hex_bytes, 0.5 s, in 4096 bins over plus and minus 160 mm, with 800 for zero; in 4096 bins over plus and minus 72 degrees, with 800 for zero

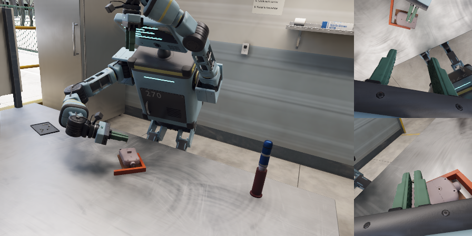R -179 494 1024, 95 25 19, 17 8 -98, 6. L -175 111 1048, 0 100 0, -37 0 93, 53. Base. Camera 603, 3 35 94, 100 -10 0

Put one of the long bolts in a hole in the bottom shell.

7949589EC8078B8788FFF800800800800800800854800800800
